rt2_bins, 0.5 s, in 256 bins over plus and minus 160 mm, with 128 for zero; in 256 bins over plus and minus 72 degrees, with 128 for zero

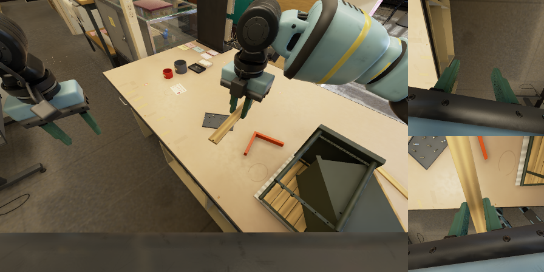R 507 -100 261, 0 0 -100, -62 -79 0, 25. L 417 296 270, 0 0 -100, -49 87 0, 56. Base. Head 0 52. Camera 177 -2 569, 62 0 -79, 0 -100 0

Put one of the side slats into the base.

0 128 128 128 128 128 128 220 128 128 128 128 128 128 126 98 98 122 128 128
